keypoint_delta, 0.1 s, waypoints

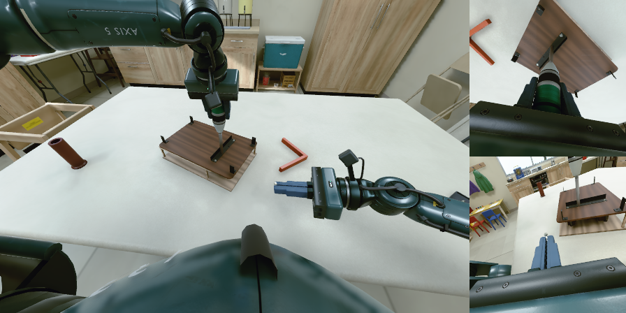R 110 326 218, -93 26 27, 29 7 95, 2. L -44 222 391, 4 94 35, -100 0 10, 37. Base. Head 6 45. Camera 438, 0 71 71, 100 0 0

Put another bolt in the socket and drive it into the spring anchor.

R470498503501496504497493496 L500507501537501495463502502 B499501500 E501501
